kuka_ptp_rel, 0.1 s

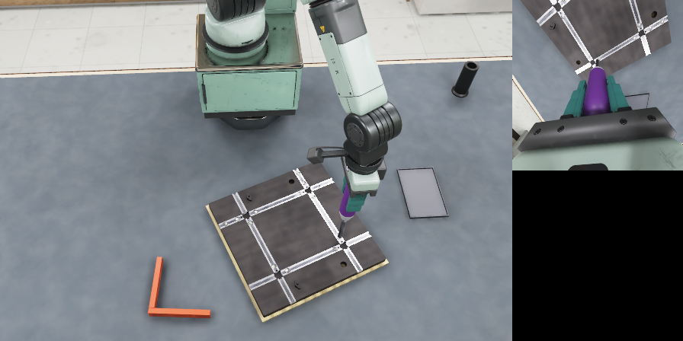R joints -23 39 5 99 -5 42 -62, 453 193 200, 0 0 -100, -100 -4 0, 34. Camera 1001 -31 1071, -58 3 -81, 5 100 0

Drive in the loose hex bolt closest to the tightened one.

PTP_REL {A1 0.64, A2 0.58, A3 0.08, A4 -1.83, A5 -0.03, A6 1.25, A7 -0.66}
GRIP(24.5)
